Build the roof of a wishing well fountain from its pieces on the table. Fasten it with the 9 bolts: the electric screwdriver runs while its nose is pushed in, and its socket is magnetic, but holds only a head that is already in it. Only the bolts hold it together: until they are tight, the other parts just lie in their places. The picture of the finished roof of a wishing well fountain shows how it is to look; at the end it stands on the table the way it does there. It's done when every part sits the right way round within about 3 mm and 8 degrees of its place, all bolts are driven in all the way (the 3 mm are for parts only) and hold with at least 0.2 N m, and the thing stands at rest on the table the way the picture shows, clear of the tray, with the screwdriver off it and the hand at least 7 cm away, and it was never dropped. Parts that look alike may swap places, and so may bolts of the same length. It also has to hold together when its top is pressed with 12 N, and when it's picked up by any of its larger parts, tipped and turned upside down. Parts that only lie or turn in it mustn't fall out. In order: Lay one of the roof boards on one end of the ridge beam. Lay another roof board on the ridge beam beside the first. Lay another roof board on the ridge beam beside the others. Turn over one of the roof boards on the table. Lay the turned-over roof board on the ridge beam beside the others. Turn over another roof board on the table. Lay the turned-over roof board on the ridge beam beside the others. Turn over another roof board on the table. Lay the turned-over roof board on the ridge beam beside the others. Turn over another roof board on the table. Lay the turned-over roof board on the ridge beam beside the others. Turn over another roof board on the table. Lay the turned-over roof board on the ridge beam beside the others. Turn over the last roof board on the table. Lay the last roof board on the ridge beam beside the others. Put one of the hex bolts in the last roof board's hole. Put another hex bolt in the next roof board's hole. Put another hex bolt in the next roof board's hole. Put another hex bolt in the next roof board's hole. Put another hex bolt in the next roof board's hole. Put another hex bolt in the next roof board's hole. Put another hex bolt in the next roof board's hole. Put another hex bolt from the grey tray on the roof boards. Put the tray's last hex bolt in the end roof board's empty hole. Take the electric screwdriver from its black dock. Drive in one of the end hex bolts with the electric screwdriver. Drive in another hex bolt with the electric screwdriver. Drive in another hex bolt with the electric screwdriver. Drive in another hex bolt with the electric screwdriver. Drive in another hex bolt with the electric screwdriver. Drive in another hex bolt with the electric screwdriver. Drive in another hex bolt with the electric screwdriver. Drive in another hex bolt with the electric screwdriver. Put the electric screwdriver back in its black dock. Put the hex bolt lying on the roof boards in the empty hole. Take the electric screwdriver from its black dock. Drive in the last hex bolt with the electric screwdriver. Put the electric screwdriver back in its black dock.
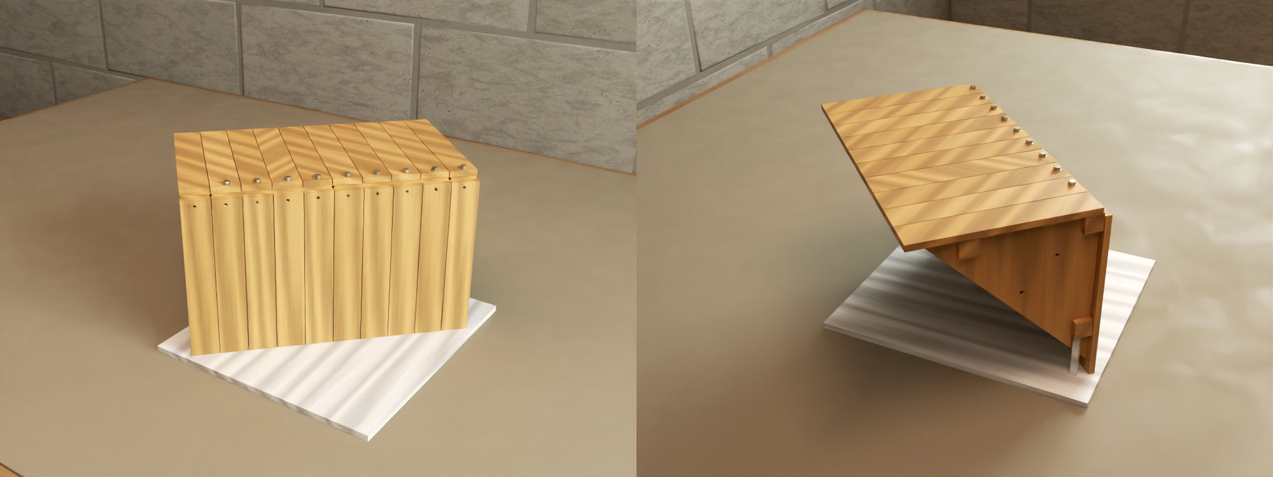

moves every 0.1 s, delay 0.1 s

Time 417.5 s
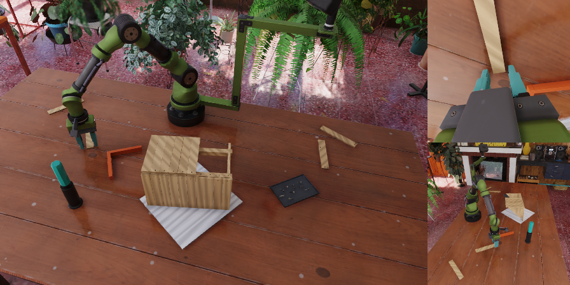C544 R382714468500600500594500533041e435606494

R492484526
R492489527500500500503
R493493523
R495495517
R497497510
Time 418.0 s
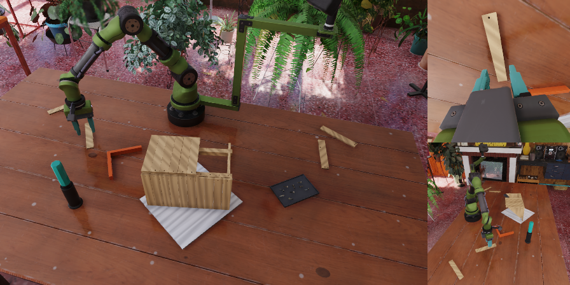C544 R378708480500600500594500533044e436603500

hold
hold
R500500500
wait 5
R500502500500500500503
R500510501
R500517502500500500495
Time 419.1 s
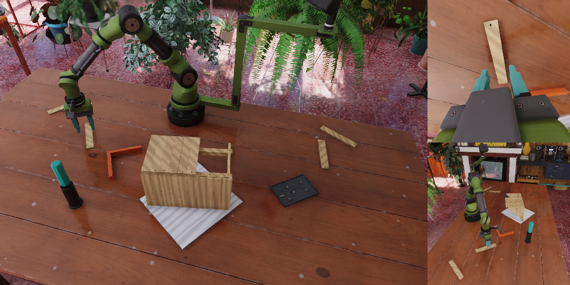C544 R378710482500600500594500533044e435603500

R500519503
R499518503500500500491
R500515502
R500511501
hold
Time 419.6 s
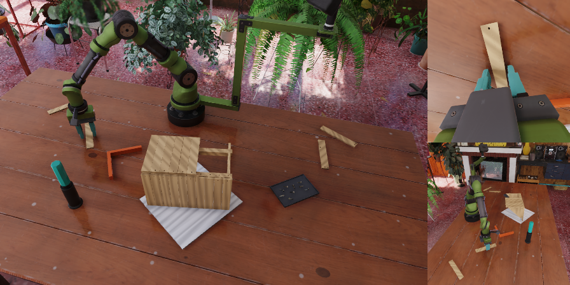C544 R377719483501600500594500533038e431607498

hold
R500500500499500500484
hold
R500500500500500500492
hold
hold
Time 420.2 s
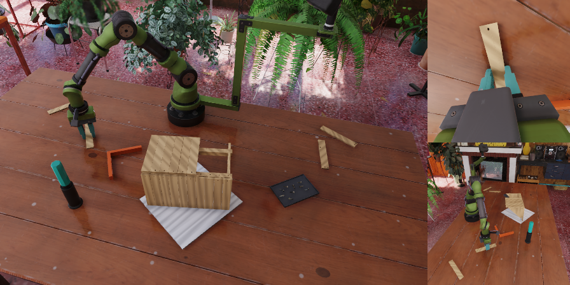C544 R377719483501600499594500533026e430607499

R500500500500500500504
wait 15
R500499500
R500489499500498500500e504495505
R500476499500495500500
R502464497500490500500
R506456494500486500500
R513455486500482500500
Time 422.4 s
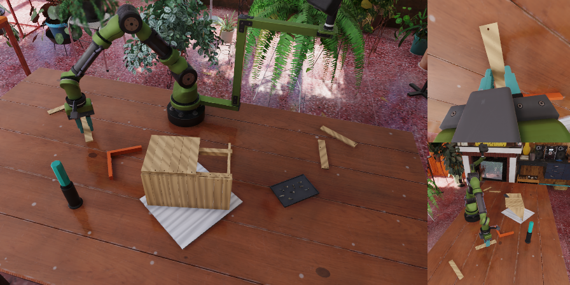C544 R379705481500600499589500546026e438601503

R520458478500479500500
R526464471501476500500
R530470468501475499500
R532475465500474499500
R532478463500474500500
